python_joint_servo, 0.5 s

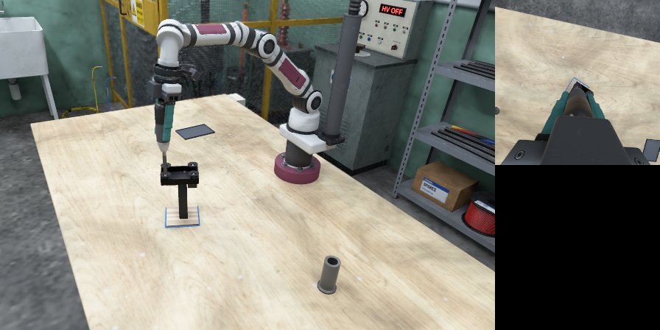R joints -6 42 45 -32 102 -31, 533 58 297, 15 2 -99, 10 -99 0, 36. Camera 830 913 728, -48 -72 -50, -85 52 6
arm.servo_j([-0.109, 0.732, 0.790, -0.556, 1.782, -0.544])
arm.gripper.move(0.036)

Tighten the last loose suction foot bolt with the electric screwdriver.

arm.servo_j([-0.109, 0.728, 0.800, -0.553, 1.774, -0.541])
arm.gripper.move(0.000)
